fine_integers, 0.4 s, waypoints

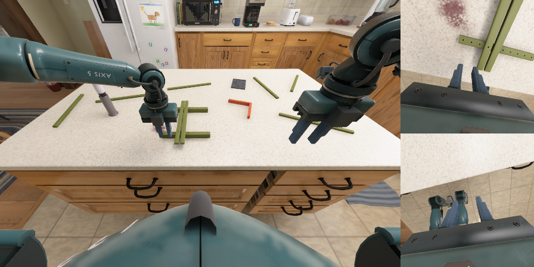R 345 -265 179, 0 0 -100, 0 -100 0, 40. L 464 132 74, -1 0 -100, 2 -100 0, 22. Base. Head 0 45. Camera 111 0 429, 71 0 -71, 0 -100 0
34482,-26485,17883,-31386,68,-46,3981,46399,13179,7441,31412,264,-98,2163,0,0,0,13,7839

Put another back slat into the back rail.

34432,-26478,17875,-31432,-51,-63,3981,44939,14875,8691,31416,171,-174,2663,-2,5,0,-12,7839
